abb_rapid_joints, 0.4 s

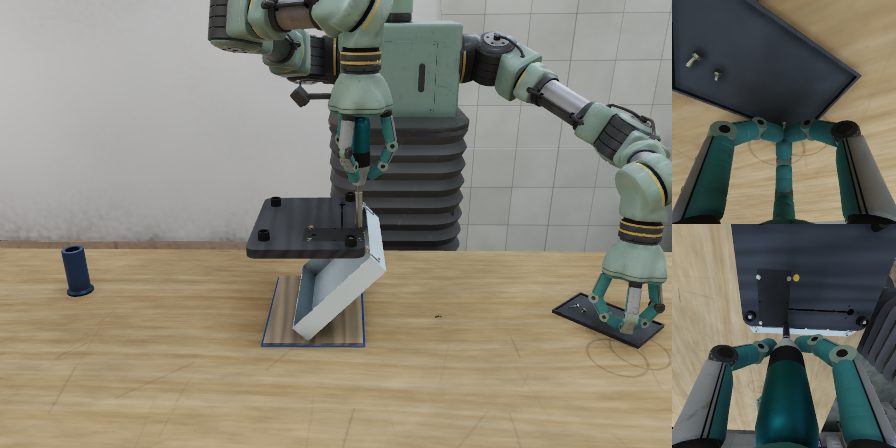R joints 106 18 -96 74 -114 114 44, 570 -87 267, 1 0 -100, -90 44 -1, 23, tips 0 -18 146, 19 11 147, -16 8 146. L joints 61 40 -59 69 -146 99 93, 619 335 16, 17 -6 -98, -18 98 -9, 0, tips 0 8 131, 7 -4 131, -6 -4 131. Torso joints 319. Base. Camera 1416 -90 515, -93 -4 -37, -4 100 -1
T_ROB_R: MoveAbsJ [106.3,18.0,-95.5,74.4,-113.6,114.4,44.4], vmax, fine, tool0;
T_ROB_R: g_MoveTo 22.6;
T_ROB_R: Set_thumb [0.0,-18.0,145.6];
T_ROB_R: Set_index [19.2,11.1,147.0];
T_ROB_R: Set_middle [-15.6,8.1,146.1];
T_ROB_L: MoveAbsJ [61.0,39.7,-58.8,69.1,-146.0,99.1,93.3], vmax, fine, tool0;
T_ROB_L: g_MoveTo 0.0;
T_ROB_L: Set_thumb [0.0,8.1,131.3];
T_ROB_L: Set_index [7.0,-4.2,131.2];
T_ROB_L: Set_middle [-6.4,-3.7,130.6];
Set_torso [318.6];
Set_base [0.0,0.0,0.0];

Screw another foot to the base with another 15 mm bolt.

T_ROB_R: MoveAbsJ [106.2,18.1,-95.4,74.6,-113.6,114.2,44.6], vmax, fine, tool0;
T_ROB_R: g_MoveTo 7.8;
T_ROB_R: Set_thumb [1.0,6.0,131.6];
T_ROB_R: Set_index [-15.8,-8.9,119.1];
T_ROB_R: Set_middle [16.1,-5.2,123.1];
T_ROB_L: MoveAbsJ [61.4,39.7,-59.0,69.3,-145.9,99.5,93.2], vmax, fine, tool0;
T_ROB_L: Set_thumb [0.0,6.7,130.8];
T_ROB_L: Set_index [4.0,-2.2,128.9];
T_ROB_L: Set_middle [-4.4,-2.7,129.6];
